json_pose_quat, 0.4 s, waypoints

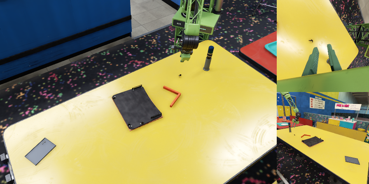R 686 124 918, -36 -24 -90, -81 -40 42, 27. Base. Camera 1944 438 1971, -60 -31 -73, -43 90 -3
{"arm": {"position": [0.686, 0.124, 0.918], "rotation": [0.199, 0.831, -0.512, -0.091], "gripper": 0.027}, "base": [0.000, 0.000, 0.000]}

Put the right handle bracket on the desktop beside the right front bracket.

{"arm": {"position": [0.693, 0.127, 0.907], "rotation": [0.221, 0.891, -0.354, -0.178], "gripper": 0.030}}
